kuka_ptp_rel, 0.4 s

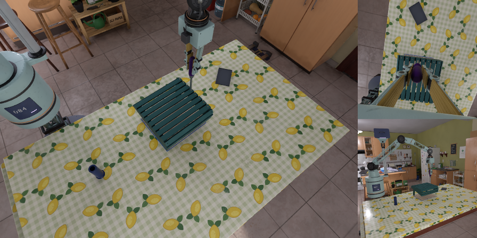R joints -56 49 72 0 60 143, 554 790 355, 0 0 -100, 100 7 0, 30. Torso joints 232. Base. Camera 1076 345 1050, -41 29 -87, 57 82 0

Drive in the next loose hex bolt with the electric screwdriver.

PTP_REL {A1 -0.17, A2 0.40, A3 -0.53, A4 0.00, A5 0.13, A6 0.17}
GRIP(0.0)
